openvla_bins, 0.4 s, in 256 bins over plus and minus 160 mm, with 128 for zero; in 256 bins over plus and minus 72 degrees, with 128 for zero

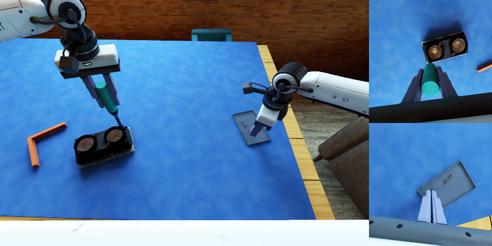R 254 33 653, -1 55 83, 49 -73 49, 2. L -227 -65 538, -2 57 82, -97 19 -16, 33. Base. Head 0 56. Camera 603, 0 -56 -83

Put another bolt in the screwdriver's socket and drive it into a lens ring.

72 125 109 140 101 141 1 147 125 133 123 113 139 1 128 128 128 128 128
